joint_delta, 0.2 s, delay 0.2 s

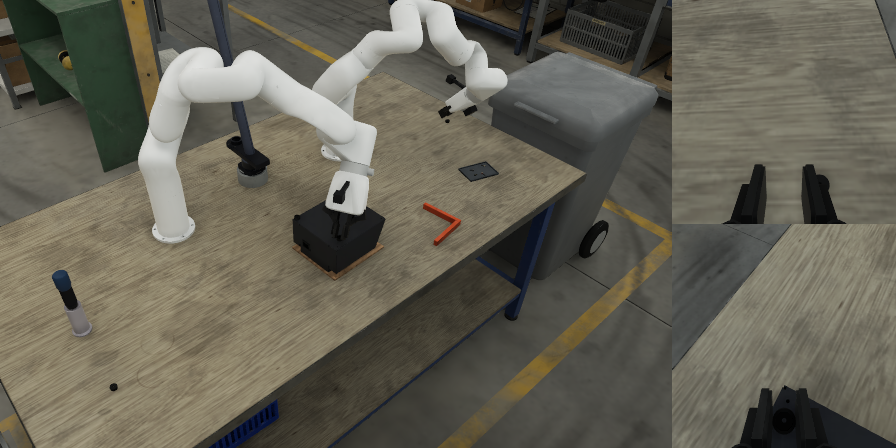R joints 52 23 -8 104 -38 69 123, 518 -67 158, 32 -56 -77, -87 -50 0, 16. L joints -17 38 -46 113 -10 64 122, 188 759 65, -67 -4 -74, 2 100 -7, 25. Camera 1377 -846 1172, -57 50 -65, 66 76 1

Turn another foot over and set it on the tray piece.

R500500500499500501499494 L476520494497504434506500
